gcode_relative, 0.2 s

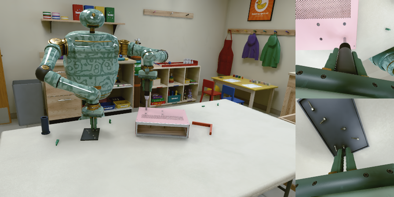R 451 -109 22, 0 0 -100, -54 -84 0, 8. L 484 232 237, 1 -1 -100, -71 -71 0, 33. Base. Camera 1681 -419 600, -84 46 -30, 47 88 4

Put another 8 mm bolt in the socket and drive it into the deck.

T1 G91 G1 X0.5 Y-0.7 Z-4.9 A0.0 B0.0 C-0.3 S8.9
T2 G91 G1 X0.0 Y0.0 Z0.0 A0.0 B0.0 C0.0 S0.1
